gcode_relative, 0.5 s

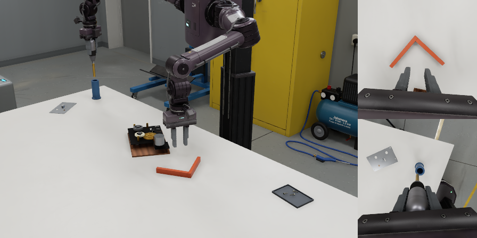R 554 -286 254, -1 1 -100, -78 -62 0, 35. L 424 551 109, 0 1 -100, 100 -4 0, 31. Base. Camera 966 1913 842, -34 -85 -40, -93 37 -1

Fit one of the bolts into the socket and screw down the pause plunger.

T1 G91 G1 X-1.5 Y7.7 Z2.9 A-0.3 B0.0 C0.0 S0.0
T2 G91 G1 X-1.3 Y6.6 Z-3.6 A-0.4 B-0.1 C0.0 S30.6
M100 (base) -30.6 86.6 8.5
